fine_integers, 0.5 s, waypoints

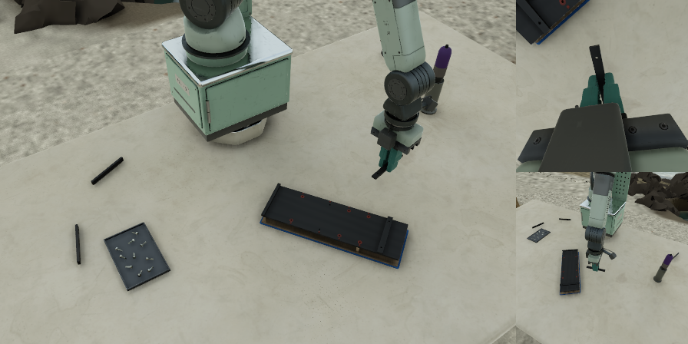R 422 172 98, -1 0 -100, -98 -20 1, 11. Camera 944 -500 898, -59 36 -72, 53 85 -1
42181,17152,9848,24364,-19790,-88,1058

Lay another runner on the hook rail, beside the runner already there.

47889,7646,8051,26591,-16625,16,660
